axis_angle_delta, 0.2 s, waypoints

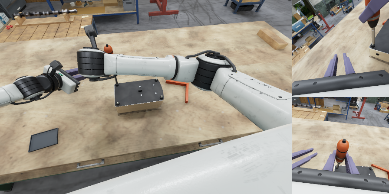R 611 -5 984, 76 -16 -63, -20 -98 0, 32. L 670 127 905, 70 -50 -51, -70 -64 -32, 22. Base. Head -16 55. Camera 140 -20 1355, 56 -16 -82, -28 -96 0

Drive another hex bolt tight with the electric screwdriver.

right gripper: 0.0
left position: 0.0 0.0 0.0
base: 0.0 0.0 0.0
head: 0.1 0.0
